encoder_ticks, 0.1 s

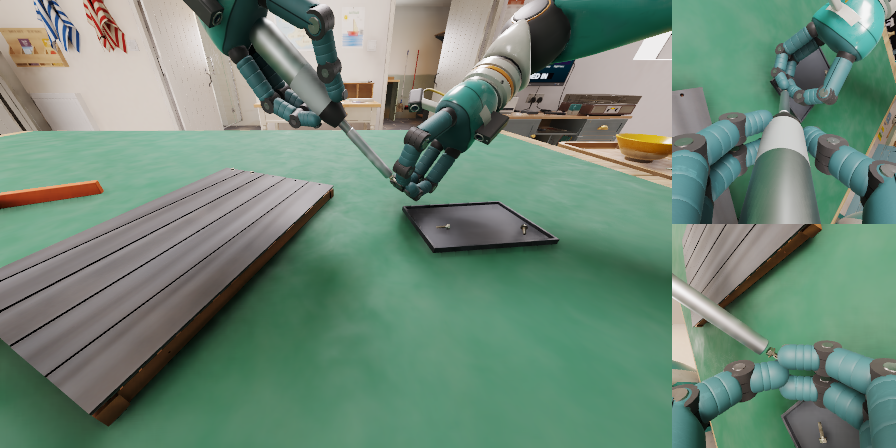R joints 98 67 -84 97 140 -59 72, 445 -82 43, -35 67 -66, 58 -40 -71, 0, tips 0 -6 128, 12 4 129, -12 4 130. L joints 86 61 -48 114 -77 62 -57, 457 11 139, -5 -69 -72, -52 -59 61, 19, tips 0 20 145, 12 -16 147, -12 -15 146. Torso joints 375. Base. Camera 183 -1 158, 84 -1 -54, -1 -100 0
3161,2813,1091,3155,3636,1378,2871,0,0,-6,128,12,4,129,-12,4,130,3027,2745,1499,3345,1173,2752,1399,19,0,20,145,12,-16,147,-12,-15,146,375,0,0,2048

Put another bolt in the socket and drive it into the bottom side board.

3160,2813,1090,3155,3636,1378,2871,0,0,-4,127,12,4,129,-12,3,129,3027,2746,1499,3346,1173,2752,1400,4,0,-7,132,12,7,137,-12,8,135,375,0,0,2048
